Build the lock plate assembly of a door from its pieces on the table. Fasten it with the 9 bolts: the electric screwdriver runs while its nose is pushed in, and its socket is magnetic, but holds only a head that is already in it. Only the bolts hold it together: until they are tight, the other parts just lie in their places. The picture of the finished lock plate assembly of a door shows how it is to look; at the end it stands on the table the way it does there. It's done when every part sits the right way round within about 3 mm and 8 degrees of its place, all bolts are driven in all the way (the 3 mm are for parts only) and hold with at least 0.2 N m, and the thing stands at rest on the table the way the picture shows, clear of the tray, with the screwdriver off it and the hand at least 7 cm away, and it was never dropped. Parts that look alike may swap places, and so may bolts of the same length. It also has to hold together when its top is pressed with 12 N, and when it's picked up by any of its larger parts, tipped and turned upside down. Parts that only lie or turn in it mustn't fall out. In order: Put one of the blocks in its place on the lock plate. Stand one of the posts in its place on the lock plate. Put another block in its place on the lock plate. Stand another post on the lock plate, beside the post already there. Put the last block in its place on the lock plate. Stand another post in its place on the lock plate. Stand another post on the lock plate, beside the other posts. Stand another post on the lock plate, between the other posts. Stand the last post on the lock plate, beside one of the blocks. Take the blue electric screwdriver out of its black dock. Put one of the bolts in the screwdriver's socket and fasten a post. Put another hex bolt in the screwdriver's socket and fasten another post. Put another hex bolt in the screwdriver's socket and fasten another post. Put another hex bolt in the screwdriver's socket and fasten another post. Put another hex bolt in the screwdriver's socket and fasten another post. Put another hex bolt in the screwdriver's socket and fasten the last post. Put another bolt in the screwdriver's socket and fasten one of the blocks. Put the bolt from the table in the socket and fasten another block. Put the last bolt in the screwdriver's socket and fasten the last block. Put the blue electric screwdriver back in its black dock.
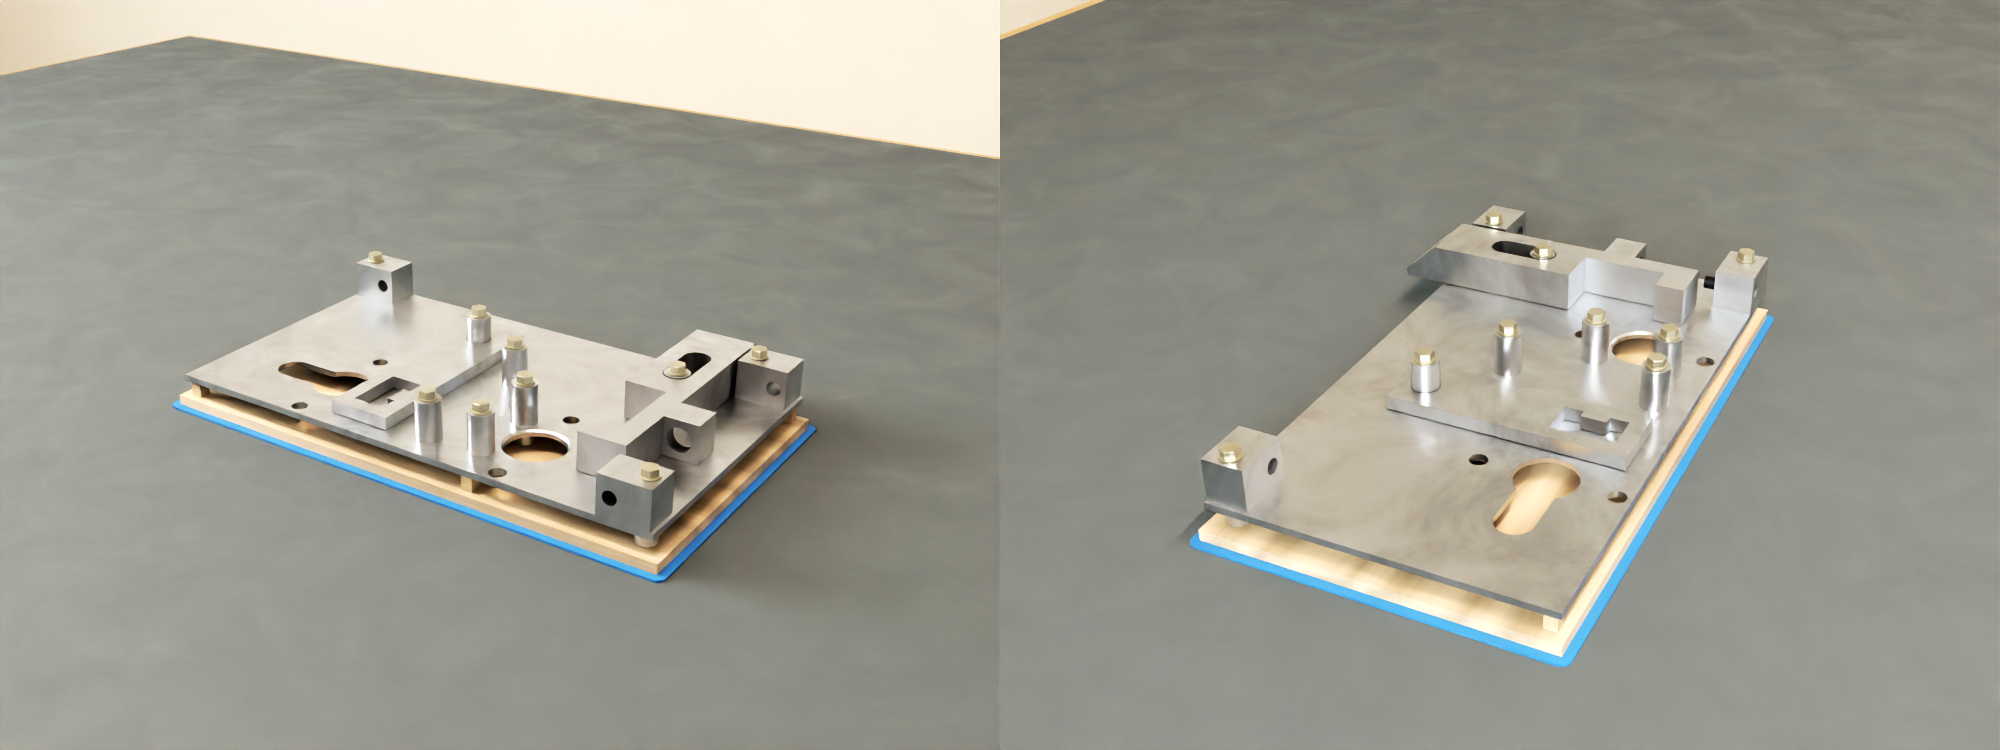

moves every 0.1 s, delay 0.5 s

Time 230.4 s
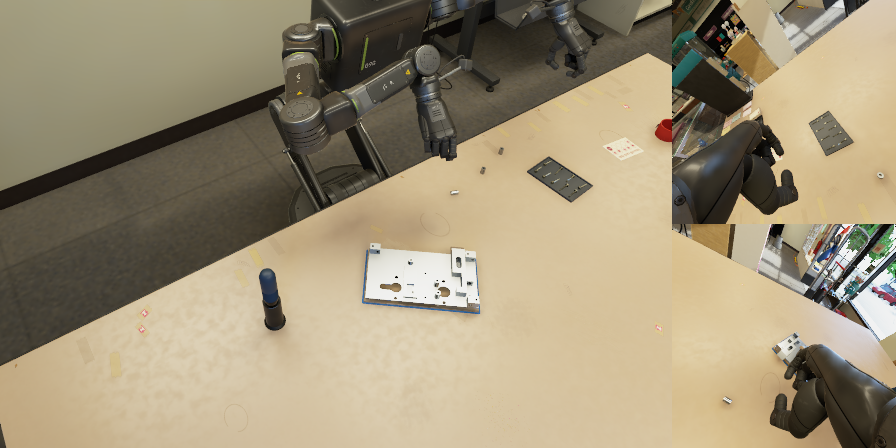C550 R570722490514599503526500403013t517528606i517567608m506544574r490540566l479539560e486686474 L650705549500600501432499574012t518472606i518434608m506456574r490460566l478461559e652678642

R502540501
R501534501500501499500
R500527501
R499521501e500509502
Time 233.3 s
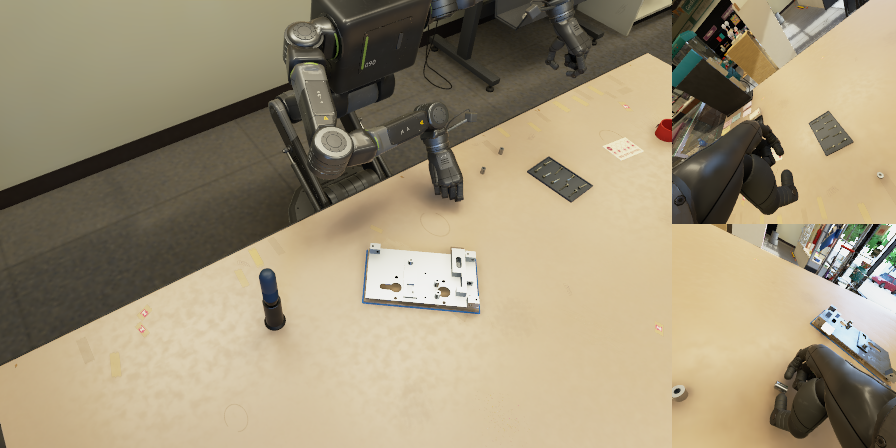C550 R582764496521598504522500402013t517528606i517567608m506544574r490540566l479539560e498710478 L650705549500600500432499574012t518472606i518434608m506456574r490460566l478461559e652677642

R499501500t500505500i501495500
Ri501495500
Ri501495500
Ri500495500
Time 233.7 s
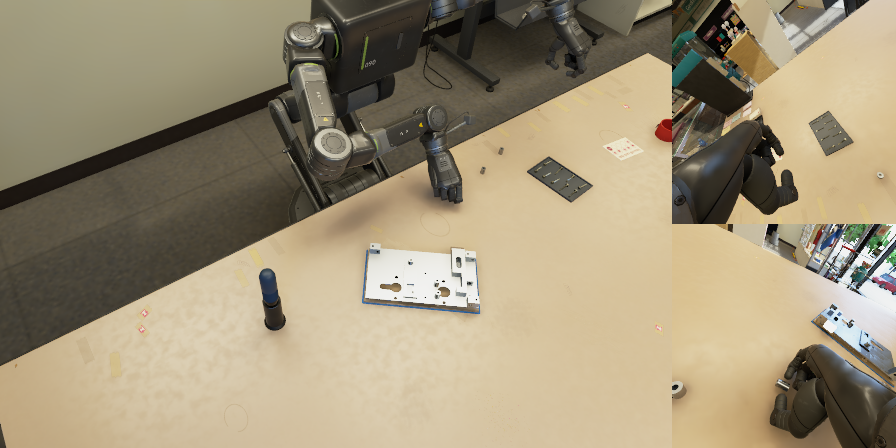C550 R582765496521598504522500402013t517528606i517567608m506544574r490540566l479539560e498711478 L649705549500600500432499574012t518472606i518434608m506456574r490460566l478461559e652677642

Ri500495500
Rt500502500i500495500
Rt500503500i501495500e490549515
Rt499500500i500499500
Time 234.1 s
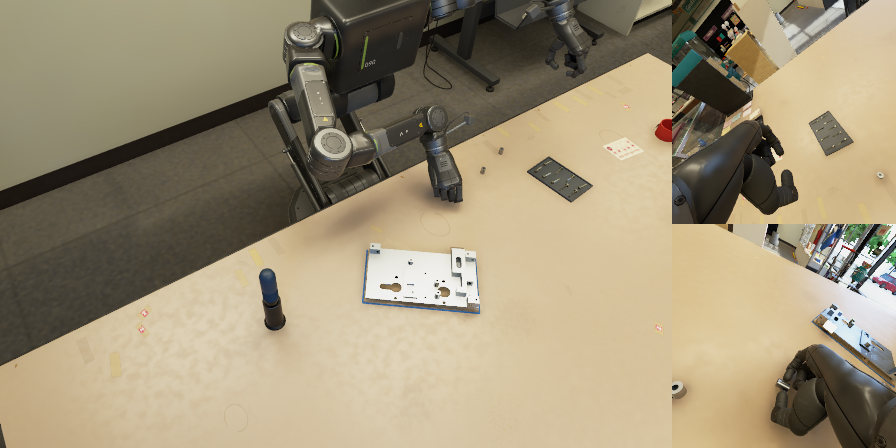C550 R582765496521598504522500402006t518532606i518562608m506544574r490540566l479539560e498711478 L650705549500600500432499574012t518472606i518434608m506456574r490460566l478461559e652677642

Rt500501499i500498498m500500499r500500498l500500499
Ri500499499m500500497r500500497l501500497
Rt500503499i500498499
Rm500500497r500500497l501500497
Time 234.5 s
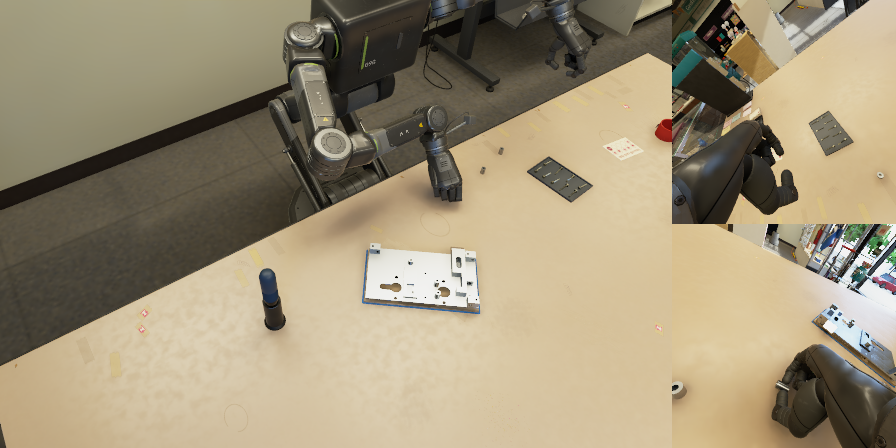C550 R582765497521598504523500403002t518533607i518557609m506544574r490540566l479539560e497718480 L650705549500600500432499574012t518472606i518434608m506456574r490460566l478461559e652677642

Rm500500497l500501498
Rr500501498
Rl500501499
hold
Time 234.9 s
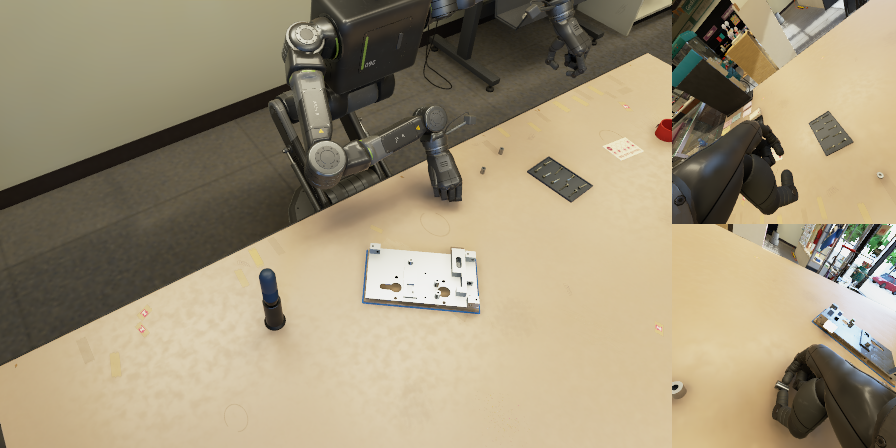C550 R582765496521598504522500402001t518534606i519556608m506544571r490540563l479539557e496723482 L650705549500600500432499574012t518472606i518434608m506456574r490460566l478461559e652677642

hold
R498496500
R498489500
R499480499500499501500
R499472498499499504500
R497471491498498508500
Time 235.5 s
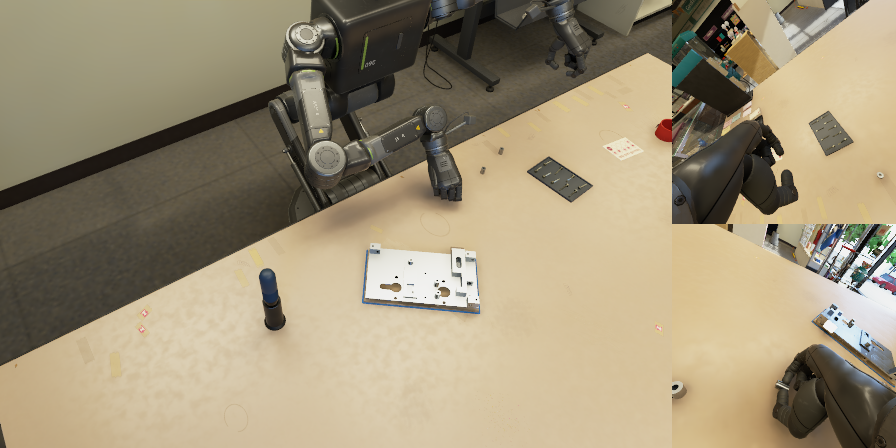C550 R582765496521598504522500402001t518534606i519557608m506544569r490541561l479540555e496723482 L650705549500600500432499574012t518472606i518434608m506456574r490460566l478461559e652677642

R494474482497496513500
R491479473496495516500e505472492
R489482467495495517500
R487486463494495518500
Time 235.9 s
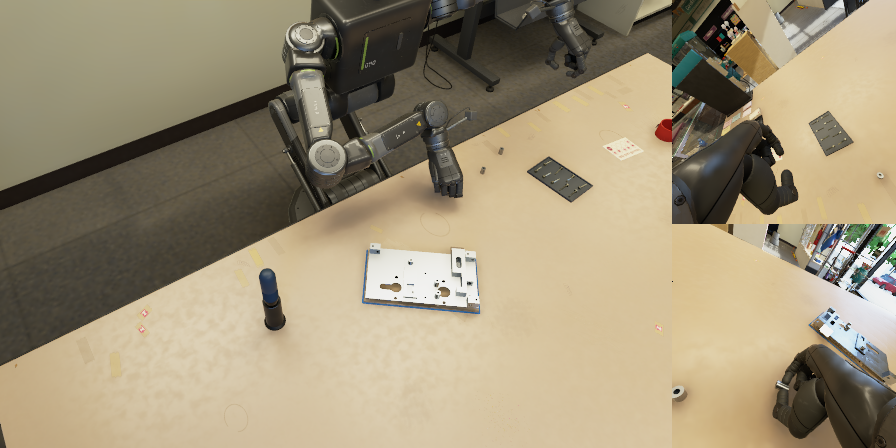C550 R581760496519598504522500403001t518534606i518557608m506544569r490541561l479540555e496721481 L649705549500600501432499574012t518472606i518434608m506456574r490460566l478461559e652677642

R486489461494495518500
R485492459494495517500
R484493457494495517500
R484495456493495517500e498482497
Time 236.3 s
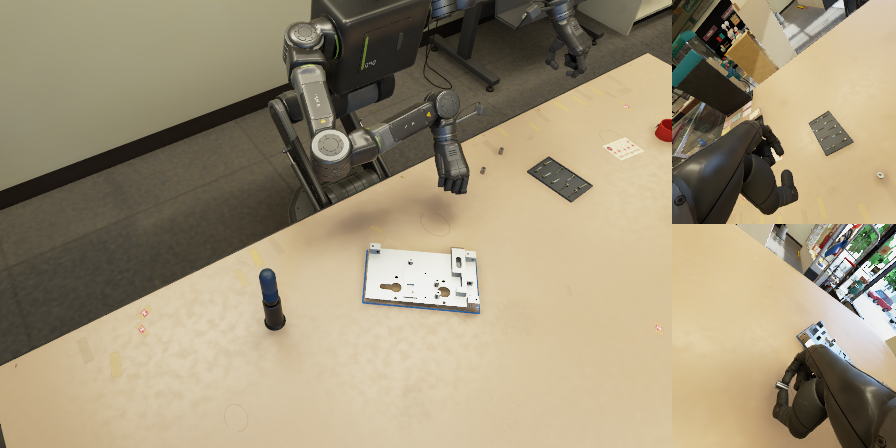C550 R578750487500600500528500404001t518534606i518557608m506544569r490541561l479540555e499712479 L650705549500600500432499574012t518472606i518434608m506456574r490460566l478461559e652678642

R485496454492495517500
R486498452492494517500
R486499451492494516500
R484500451492495516500
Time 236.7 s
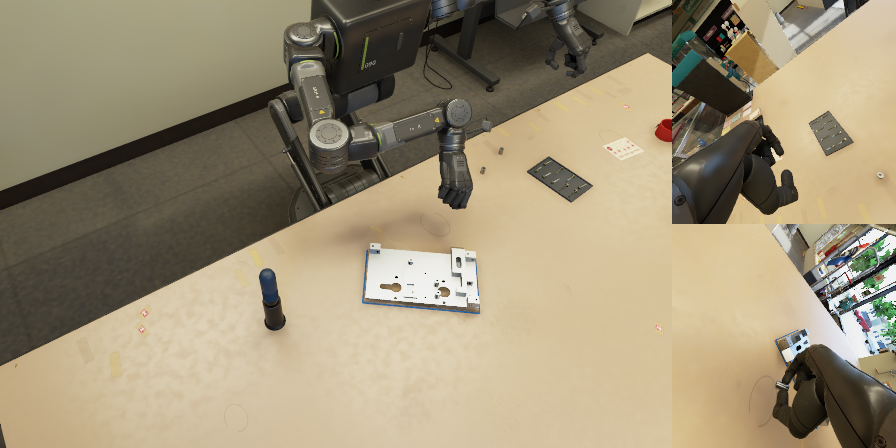C550 R572747470474596491535500406001t518534606i518557608m506544569r490541561l479540555e498703477 L650705549500600500432499574012t518472606i518434608m506456574r490460566l478461559e652678642

R483500451491495516500e502493500
R484502452491494515500
R485503452491494515500
R486506455491495514500
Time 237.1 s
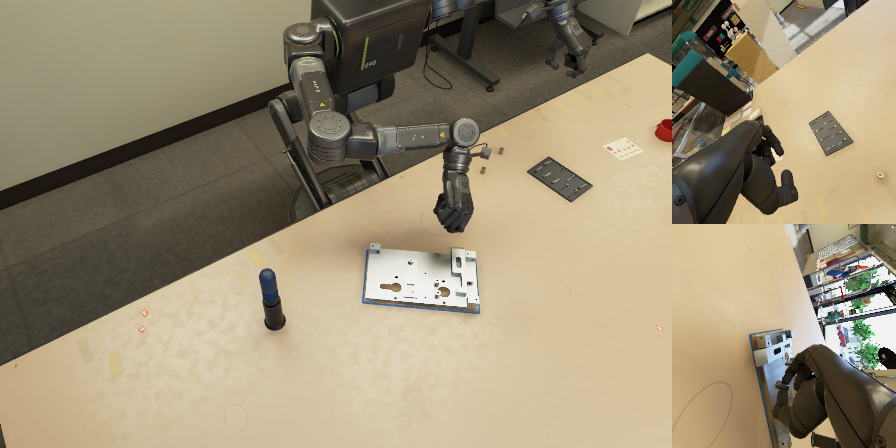C550 R564745447450584477543501410001t518534606i518557608m506544569r490541561l479540555e498696476 L650705549500600500432499574012t518472606i518434608m506456574r490460566l478461559e652678642

R487509460491495513500
R488514468492495510500
R491519478494496508500e508511503
R495520488496498505500
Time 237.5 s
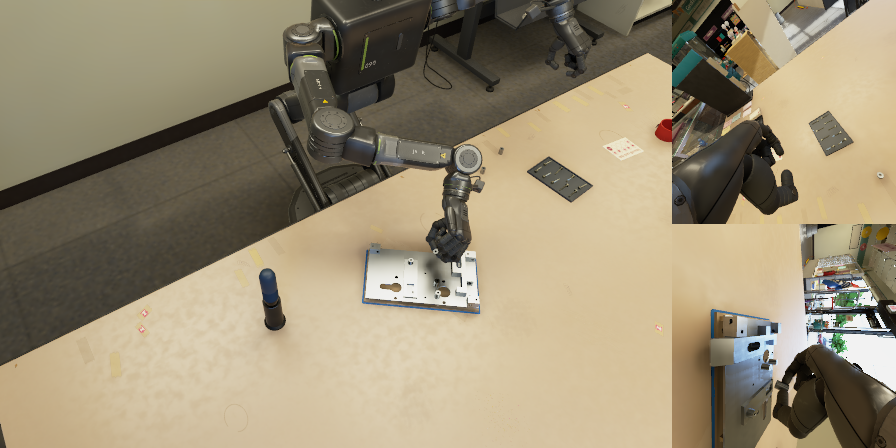C550 R557746426434566464549501413001t518534606i518557608m506544569r490541561l479540555e499695476 L650705549500600500432499574012t518472606i518434608m506456574r490460566l478461559e652678642

R498518495
R499513499
R499505501i501497499
hold
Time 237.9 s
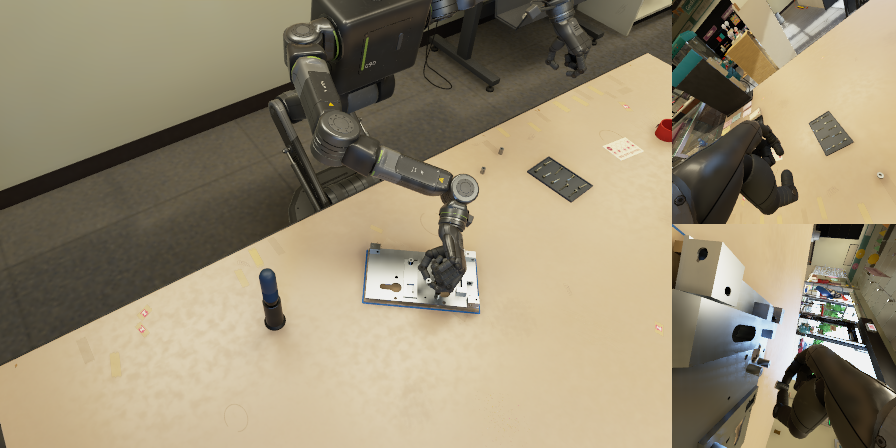C550 R552750412427552455553501415001t518534606i518557608m506544569r490541561l479540555e501697476 L650705549500600500432499574012t518472606i518434608m506456574r490460566l478461559e652678642

hold
Ri500497498
hold
hold
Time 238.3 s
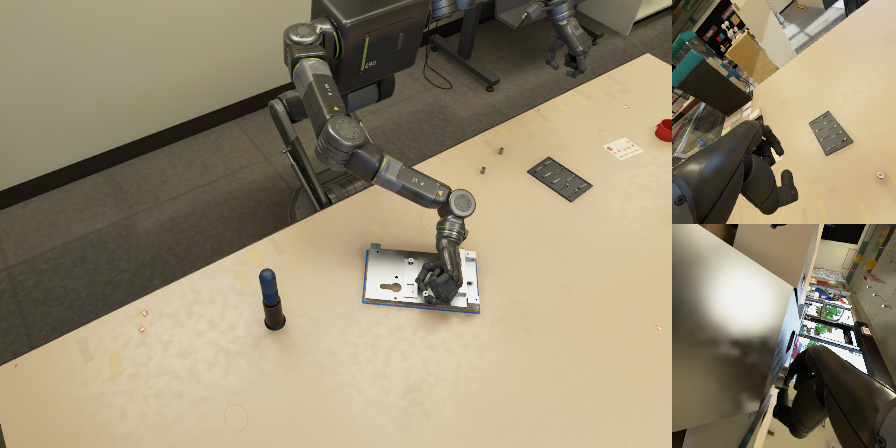C550 R552756410426548453554500416001t518534606i518557608m506544569r490541561l479540555e504701478 L650705549500600500432499574012t518472606i518434608m506456574r490460566l478461559e652678642

hold
hold
hold
hold
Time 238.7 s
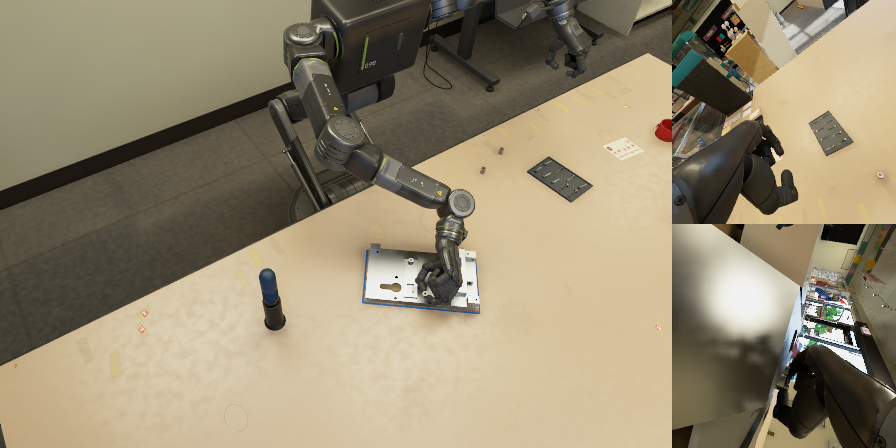C550 R551756410426548453554500416001t518534606i518556608m506544569r490541561l479540555e504702478 L650705549500600500432499574012t518472606i518434608m506456574r490460566l478461559e652678642

hold
Rt501501500
R499500500
R498502500i500498499
R498502501i500499500
Rt499500499i500501500
Rt499499500i500501500
Rt500498500i500502500
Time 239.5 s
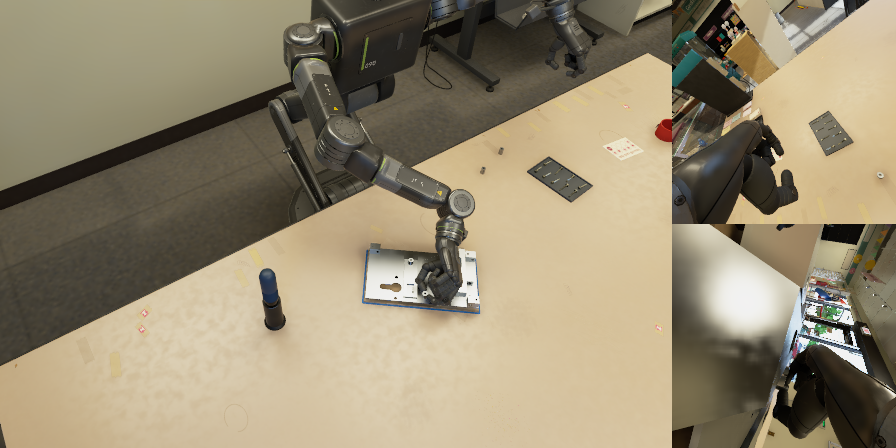C550 R551757410426548453554500416001t518534607i519556608m506544568r490541561l479540555e504702478 L650705549500600500432499574012t518472606i518434608m506456574r490460566l478461559e652678642

Rt500497501i500502500
Rt500495500i499505500
Ri499507499m500500502r500500502l500500502
Rt500498499l500499503
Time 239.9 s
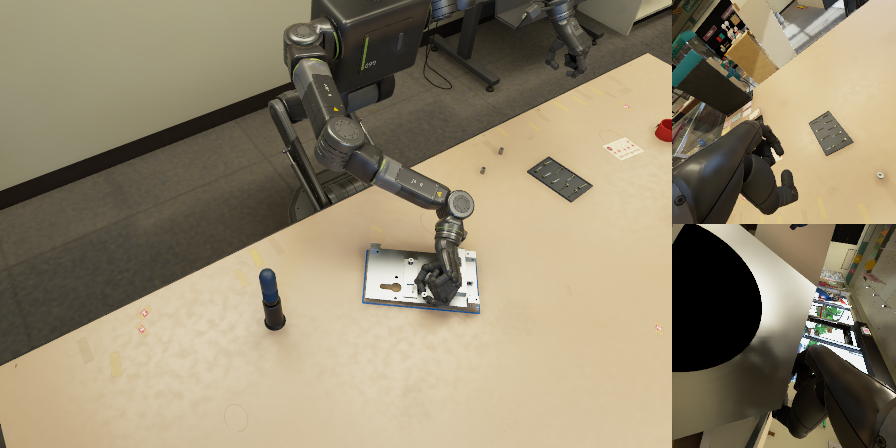C550 R551757410426548453554500416002t518533606i518558608m506544568r490541561l479540555e504702478 L650705549500600500432499574012t518472606i518434608m506456574r490460566l478461559e652678642

Rm500500502r500500502
Ri500501500m500500504r500500502l500499502
Rr500500502
Rl500500501
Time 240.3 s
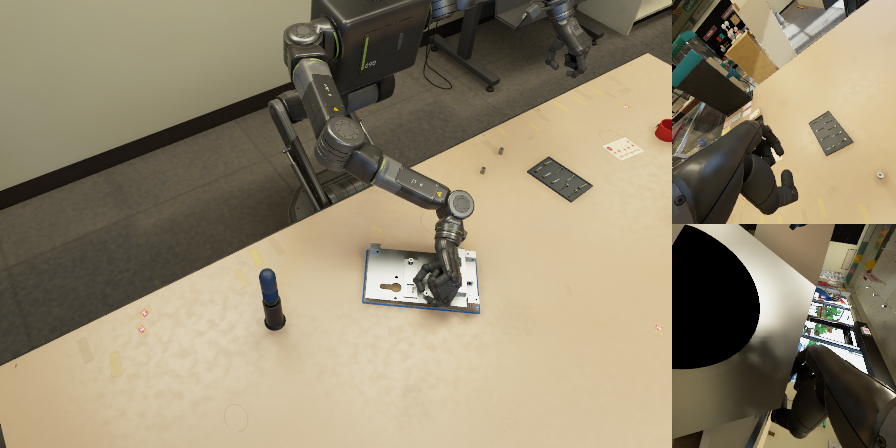C550 R551757410426548453554500416010t518528607i518563608m506544569r490541561l479540555e504702478 L650705549500600500432499574012t518472606i518434608m506456574r490460566l478461559e652678642

Rr500500501
Rr500499501
hold
hold
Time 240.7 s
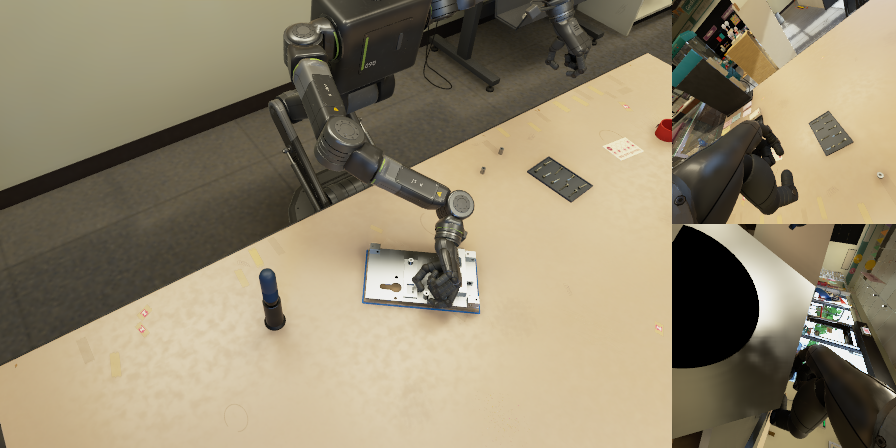C550 R551757410426548453554500416011t518528606i518566607m506544573r490541564l478539559e504702478 L650705549500600500432499574012t518472606i518434608m506456574r490460566l478461559e652678642

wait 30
R498493500
R498484500
R498473501
R498466501
R497458501501500498500e491475496
R497452502502500497500
R496448503504501494500
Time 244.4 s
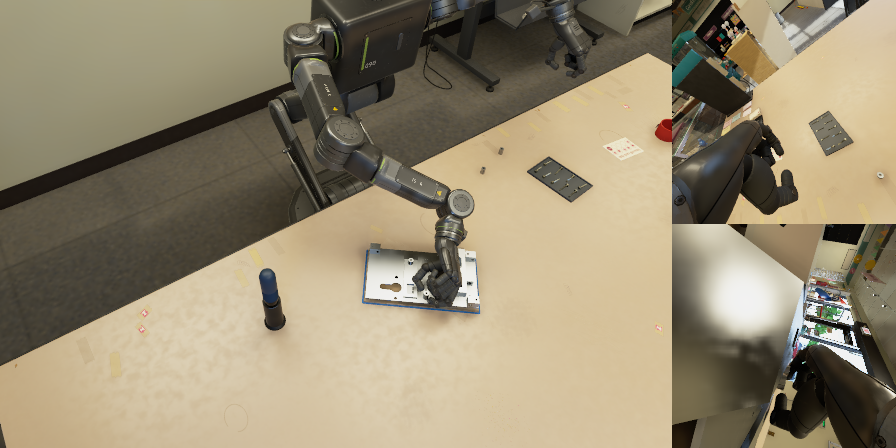C550 R551755410427548452554500416012t518528606i518566607m506544574r490540566l478539559e503701477 L650705549500600501432499574012t518472606i518434608m506456574r490460566l478461559e652678642

R495447505506502491500
R492450506508503488500
R490457509509503486500e479478499
R488466511509503484500
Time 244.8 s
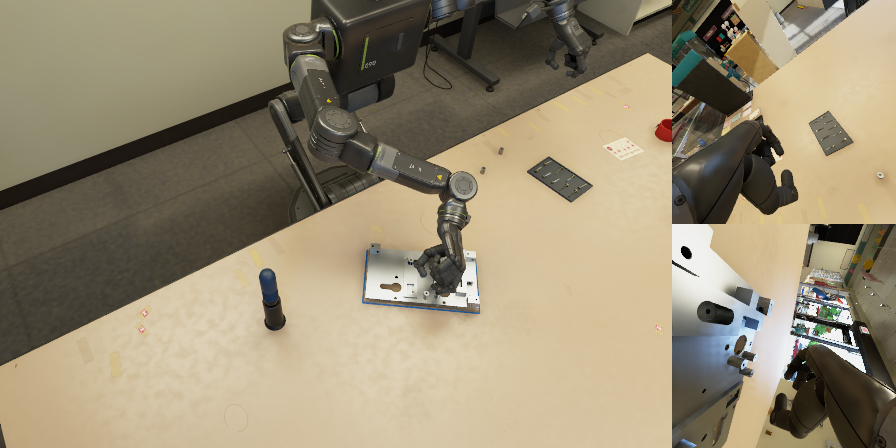C550 R550738410428551453555500416012t518528606i518566607m506544574r490540566l478539559e498691476 L650705549500600500432499574012t518472606i518434608m506456574r490460566l478461559e652677642

R487473513509503484500
R484479515510504484500
R483483516509504484500
R481486518509503484500
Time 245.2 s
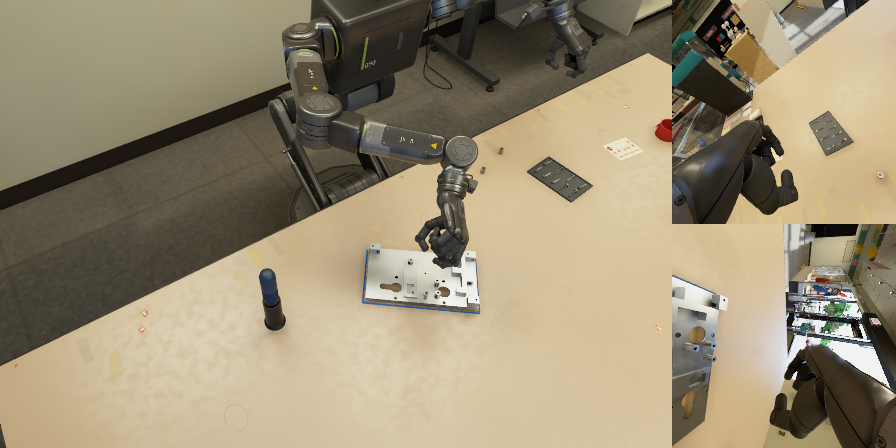C550 R548719413436566461552500414012t518528606i518566607m506544574r490540566l478539559e490681475 L650705549500600500432499574012t518472606i518434608m506456574r490460566l478461559e652678642

R480488520509503484500
R477490523509503484500e462501505
R475493525508503484500
R472493529508503483500
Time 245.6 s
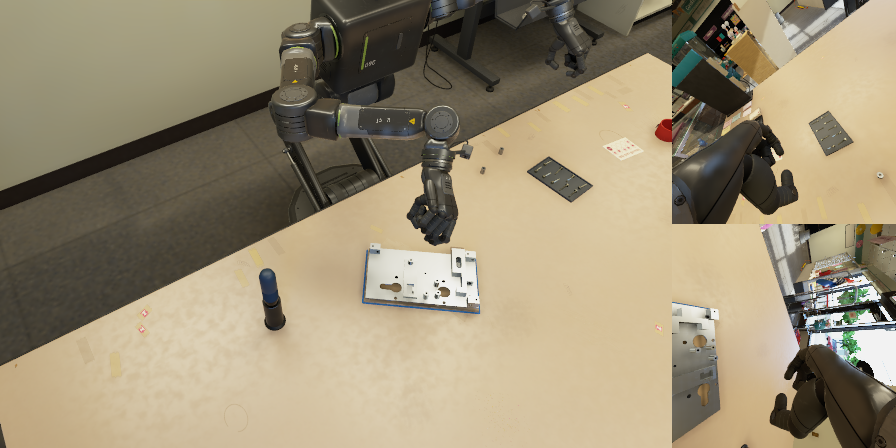C550 R543710420452584474548500412012t518528606i518566607m506544574r490540566l478539559e478678475 L649705549500600500432499574012t518472606i518434608m506456574r490460566l478461559e652677642

R469494533508503483500
R466496536508503485500
R465498538507503488500
R466499538505502491500e455504524
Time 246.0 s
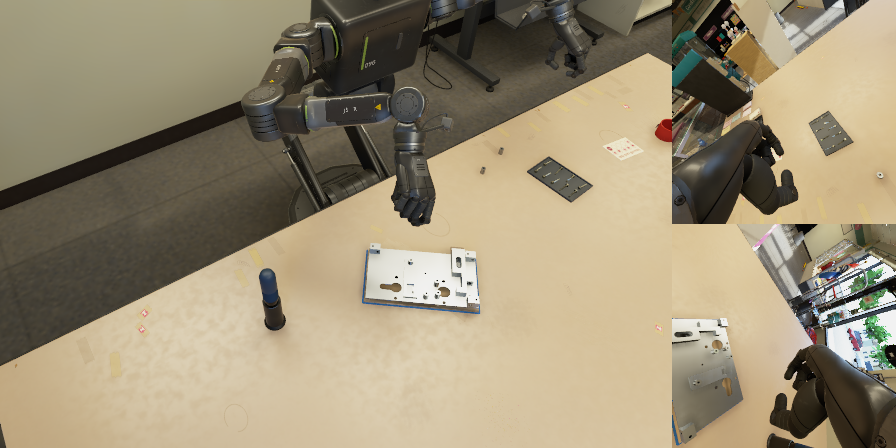C550 R535706430473595486544499410012t518528606i518566607m506544574r490540566l478539559e462679477 L649705549500600500432499574012t518472606i518434608m506456574r490460566l478461559e652678642

R468500537503501494500 Le500500500
R472500532502500497500
R475497527502500499500
R484501517502500500500
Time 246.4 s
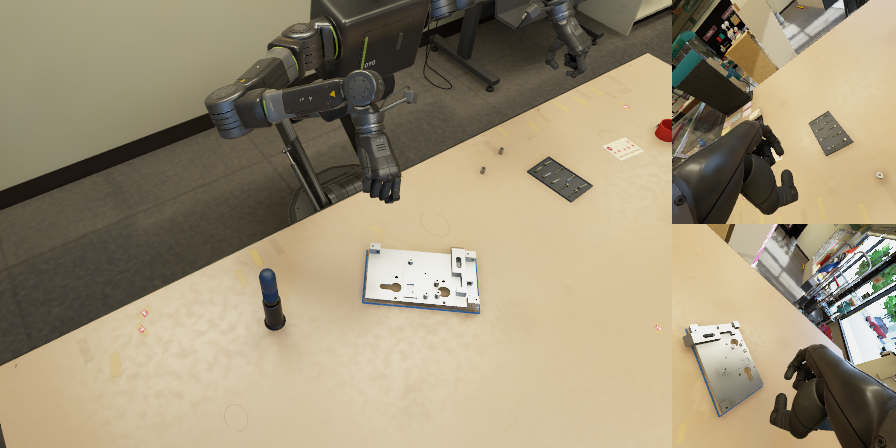C550 R522705445494600496540499408012t518528606i518566607m506544574r490540566l478539559e442683484 L649705549500600500432499574012t518472606i518434608m506456574r490460566l478461559e652678642

R494499507
hold
hold
hold
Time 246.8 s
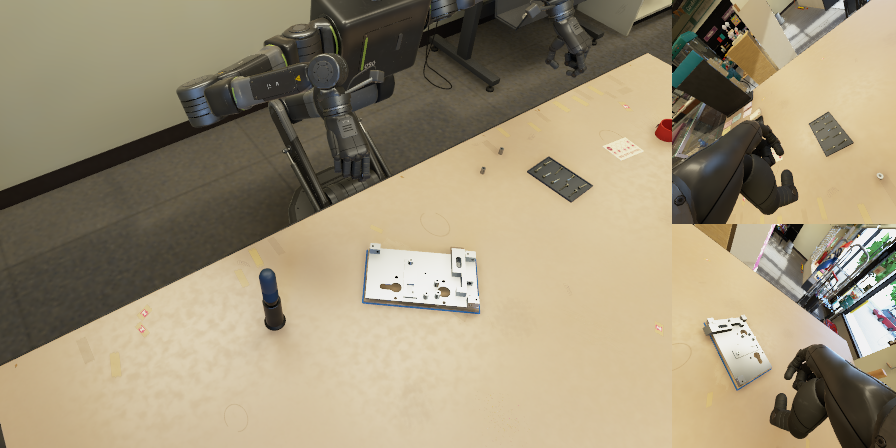C550 R510705458500600499540499408012t518528606i518566607m506544574r490540566l478539559e427684494 L649705549500600500432499574012t518472606i518434608m506456574r490460566l478461559e652677642

hold
B501497500
B502489500
B504478500
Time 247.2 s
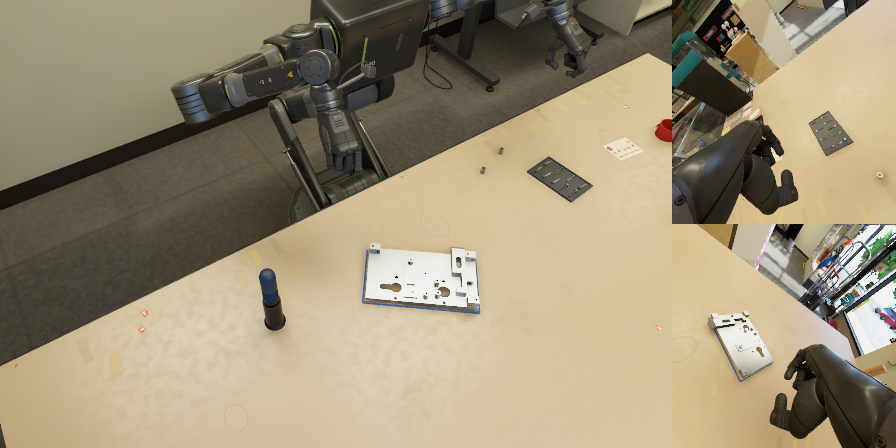C550 R509705460500600500540499408012t518528606i518566607m506544574r490540566l478539559e425684495 L649705549500600501432499574012t518472606i518434608m506456574r490460566l478461559e652677642

B506466500
B508456501
B509448501
B510441501
B511437500
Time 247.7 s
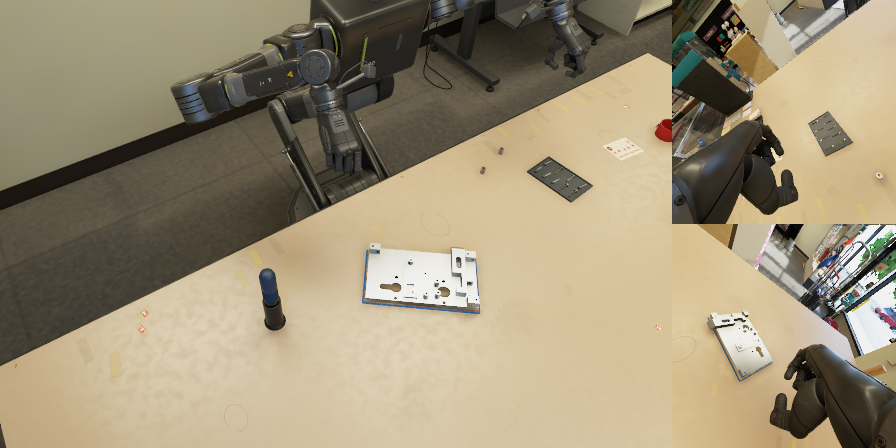C550 R508704459500600499540500408012t518528606i518566607m506544574r490540566l478539559e422684492 L648705548499600500432499574012t518472606i518434608m506456574r490460566l478461559e648677639

B511434501
B511435500
B511435501
B511440500
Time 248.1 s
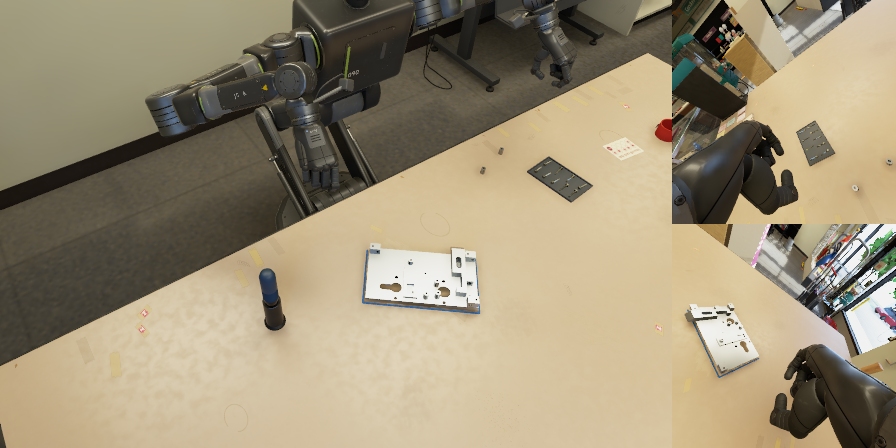C550 R495705447500600500540500408012t518528606i518566607m506544574r490540566l478539559e411684482 L635705536500600500432500574012t518472606i518434608m506456574r490460566l478461559e637677628

B510445501
B508453500
B506461501
B505472500
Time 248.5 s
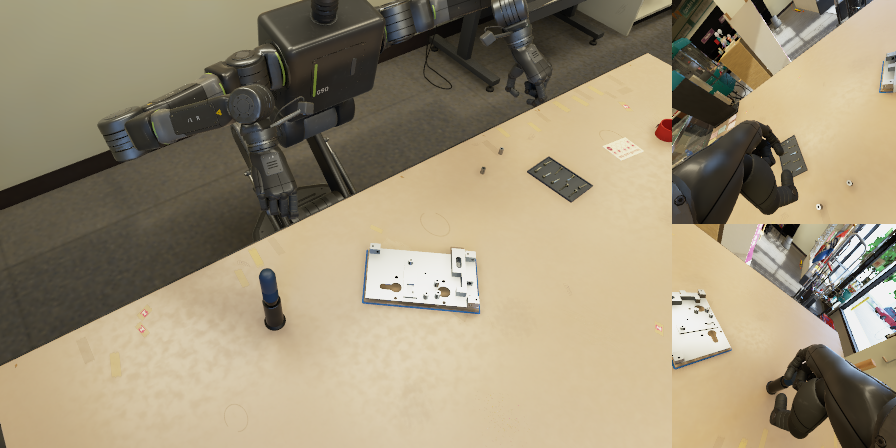C550 R472705426500600500540500408012t518528606i518566607m506544574r490540566l478539559e386684458 L612705515500600501432499573012t518472606i518434608m506456574r490460566l478461559e612677605

B503483500
hold
hold
hold
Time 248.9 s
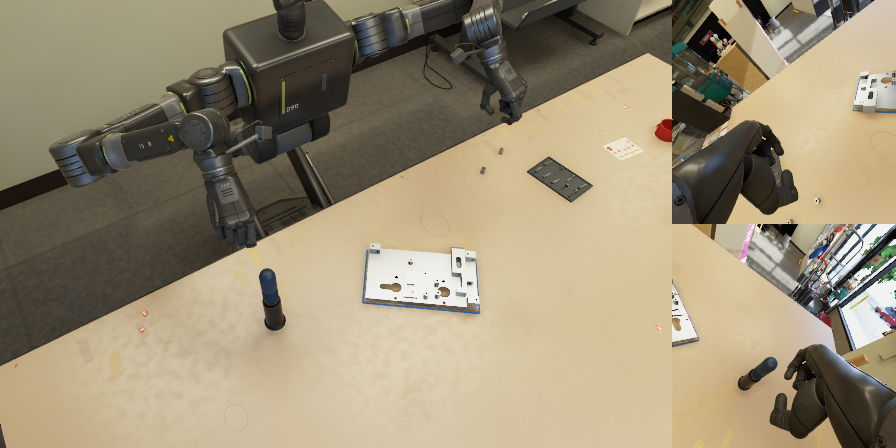C550 R457705411500600500540500408012t518528606i518566607m506544574r490540566l478539559e374684447 L597705501500600501432499573012t518472606i518434608m506456574r490460566l478461559e599678594

hold
hold
R498500499
hold
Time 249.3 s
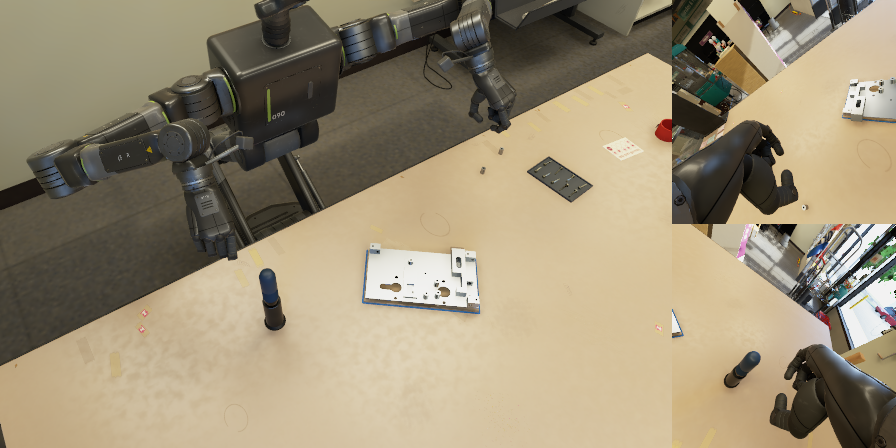C550 R451705406500600500540500408012t518528606i518566607m506544574r490540566l478539559e368684441 L591705496500600501432499573012t518472606i518434608m506456574r490460566l478461559e593678589

hold
hold
hold
hold
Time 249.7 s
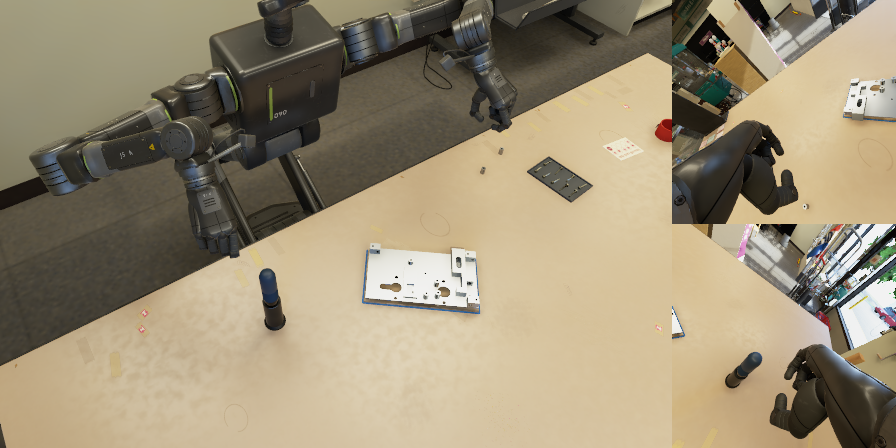C550 R451705406500600500540500408012t518528606i518566607m506544574r490540566l478539559e368684441 L591705496500600501432499573012t518472606i518434608m506456574r490460566l478461559e593677588

hold
hold
hold
hold
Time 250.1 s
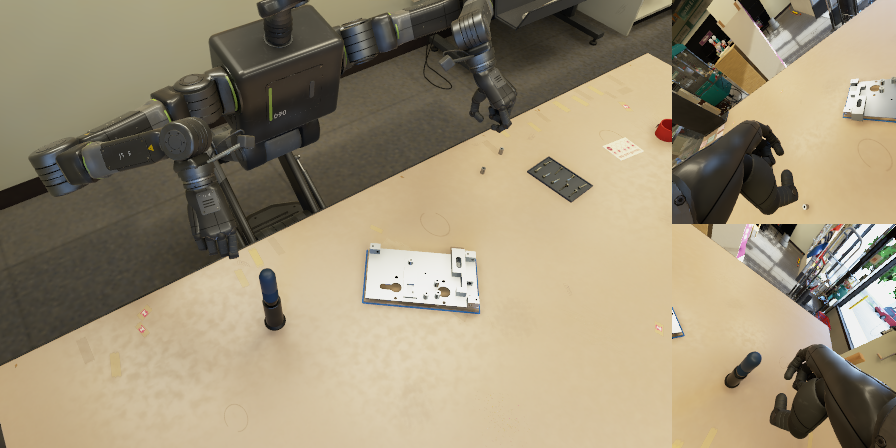C550 R451705406500600500540500408012t518528606i518566607m506544574r490540566l478539559e368684441 L591705496500600500432499573012t518472606i518434608m506456574r490460566l478461559e593677588

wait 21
L502499502
L509499505501503498500
L517500510503505496500
L525504514505508495500
L529509517506511493500
L530516517506513491500
L529522517506514489500
L529529517506515488500
L528535517506515488500
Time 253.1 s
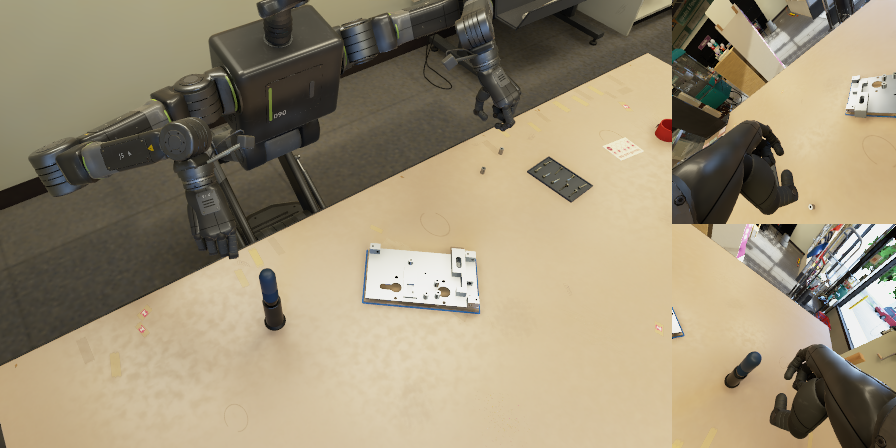C550 R451705406500600500540500408012t518528606i518566607m506544574r490540566l478539559e368684441 L595705498503600502435500576012t518472606i518434608m506456574r490460566l478461559e593679590

L527541517505514489500
L526544515504512490500
L526547515503510491500
L524545514502508493500
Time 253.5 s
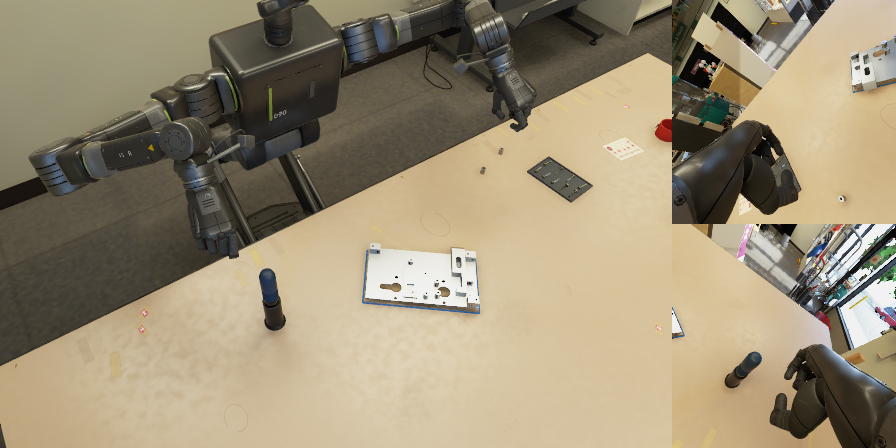C550 R451705406500600500540500408012t518528606i518566607m506544574r490540566l478539559e368684441 L610713506518598510452500588012t518472606i518434608m506456574r490460566l478461559e589687600

L522541512501506495500
L520537510500504497500
L516532508500502498500e499504502
L513527507500501499500
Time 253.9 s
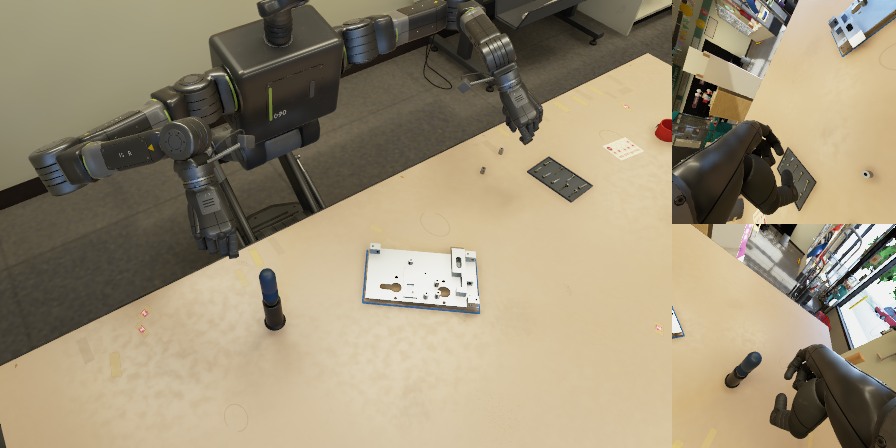C550 R451705406500600500540500408012t518528606i518566607m506544574r490540566l478539559e368684441 L620728512533594512468499595012t518472606i518434608m506456574r490460566l478461559e586691606

L510522506
L508515504
L503507502
L500501500500500499500
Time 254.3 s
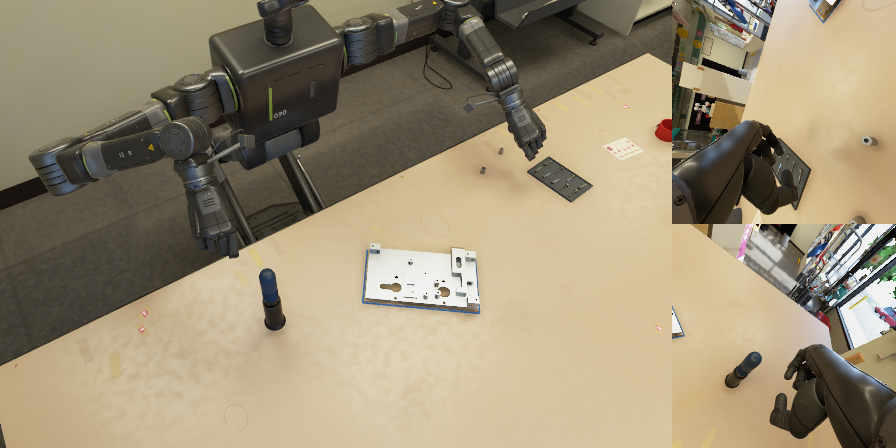C550 R451704406500600500540500408012t518528606i518566607m506544574r490540566l478539559e368685441 L631748518542590511477499597012t518472606i518434608m506456574r490460566l478461559e583693609

L499499500
hold
hold
hold
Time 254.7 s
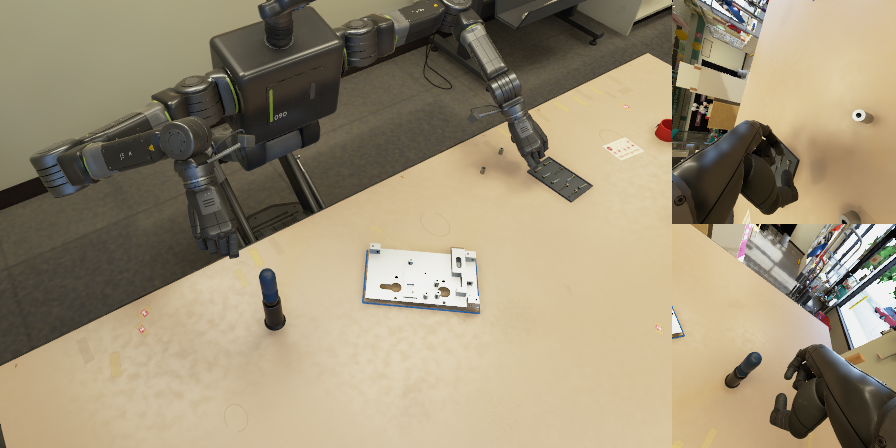C550 R451704406500600500540500408012t518528606i518566607m506544574r490540566l478539559e368685441 L635756520542590511477499597012t518472606i518434608m506456574r490460566l478461559e584694609

hold
hold
hold
hold
hold
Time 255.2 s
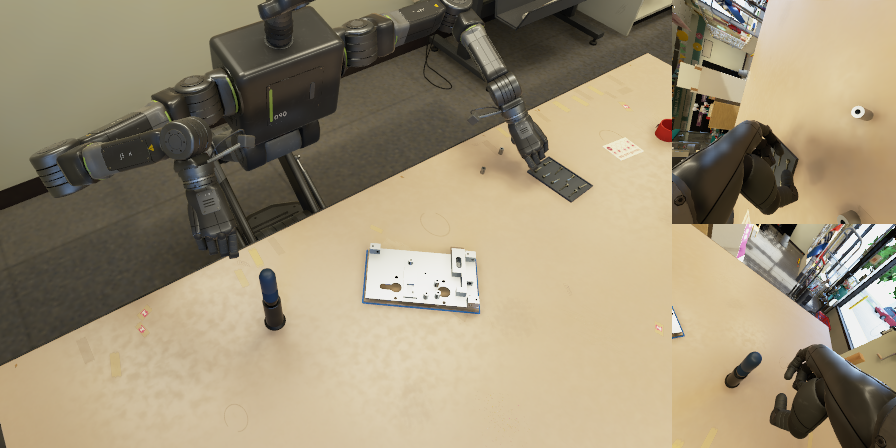C550 R451705406500600500540500408012t518528606i518566607m506544574r490540566l478539559e368685441 L636757520543590511477499597012t518472606i518434608m506456574r490460566l478461559e584694609

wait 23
L499499501500501501500
L495495506499504503500
L491490513499508506500
L488488517499511510500
L487490519499513512500
L488493517499515513500
L489494515499515513500
L490496513500515513500
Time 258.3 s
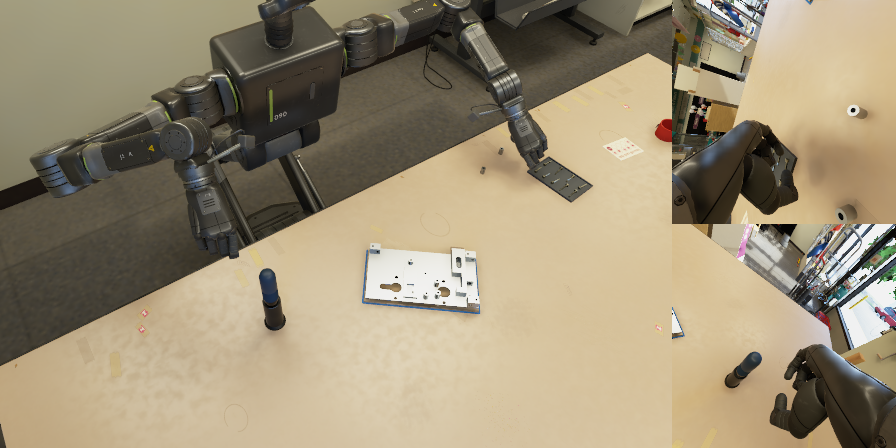C550 R451705406500600500540500408012t518528606i518566607m506544574r490540566l478539559e368685441 L634755522539592508483499599012t518472606i518434608m506456574r490460566l478461559e582694612

L491497511501515513500
L492499510502515513500
L493500509503515512500
L494502508503515512500
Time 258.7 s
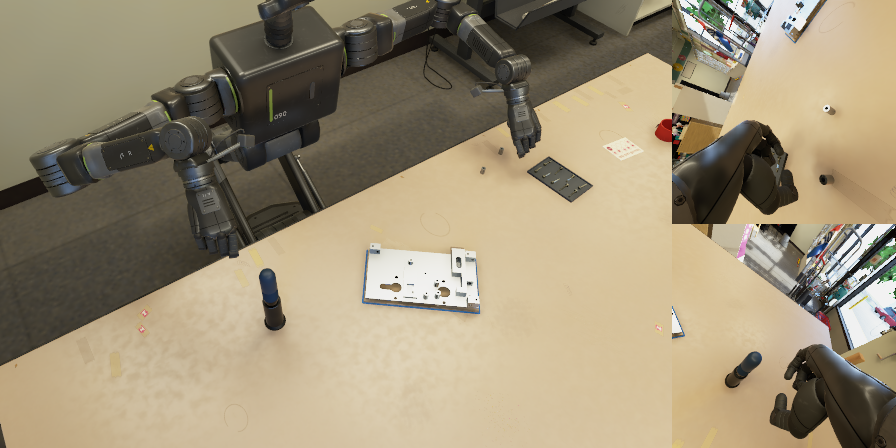C550 R451704406500600500540500408012t518528606i518566607m506544574r490540566l478539559e368685441 L628752529523597500504499600012t518472606i518434608m506456574r490460566l478461559e578695617

L494505507504514512500
L494508505505513511500
L495511503504511509500
L497515502503507506500
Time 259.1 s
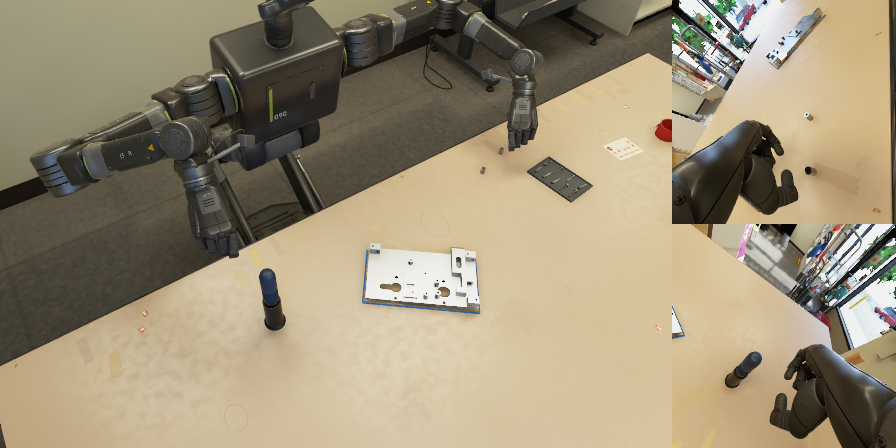C550 R451704406500600500540500408012t518528606i518566607m506544574r490540566l478539559e368685441 L624752534505600499525500597012t518472606i518434608m506456574r490460566l478461559e580694614

L498517501502503503500
L499511500
hold
hold
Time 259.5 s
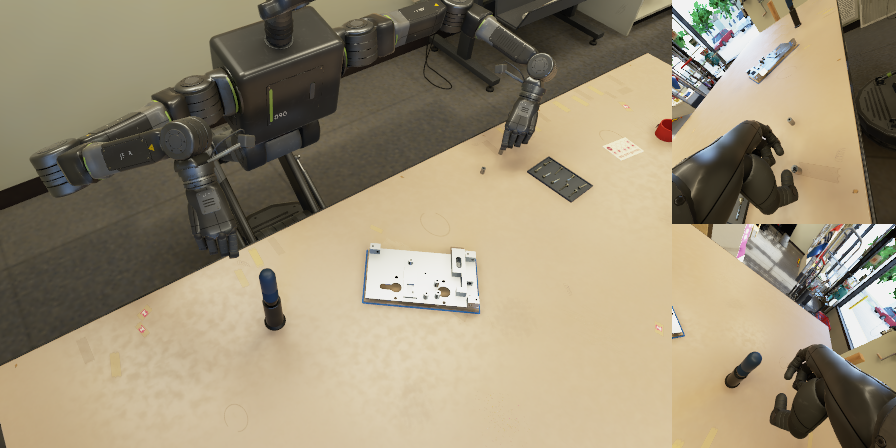C550 R451705406500600500540500408012t518528606i518566607m506544574r490540566l478539559e368685441 L622755536490599505543500590012t518472606i518434608m506456574r490460566l478461559e586693606

hold
hold
hold
hold
